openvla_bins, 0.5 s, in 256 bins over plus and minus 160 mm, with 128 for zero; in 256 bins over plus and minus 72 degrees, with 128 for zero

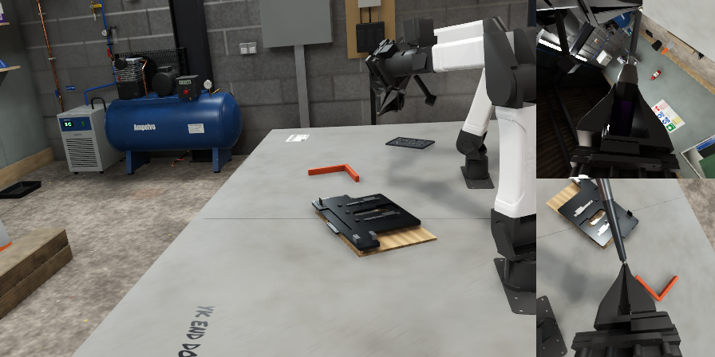R 313 -186 1454, -45 87 -20, -86 -36 36, 2. L 283 -249 1335, -49 -9 87, -63 72 -29, 31. Camera 540, -10 -94 -32

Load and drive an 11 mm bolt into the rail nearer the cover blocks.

127 126 125 126 127 129 1 128 128 128 128 128 128 72
